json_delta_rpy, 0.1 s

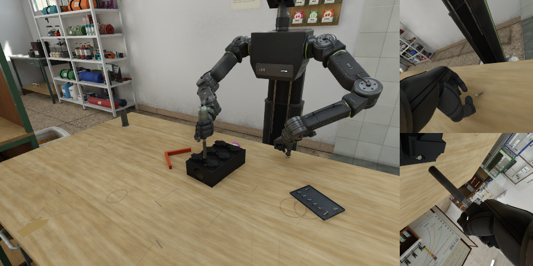R 752 -51 219, 96 -25 -10, 24 96 -16, 0, tips 31 55 86, 16 28 62, 5 26 63, -7 22 60, -18 23 59. L 374 171 24, -5 5 -100, 70 72 0, 4, tips 15 -27 91, 15 -52 91, 5 -37 62, -8 -34 56, -18 -33 50. Base. Camera 1338 426 577, -72 -55 -42, -59 81 -5

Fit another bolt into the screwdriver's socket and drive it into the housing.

{}
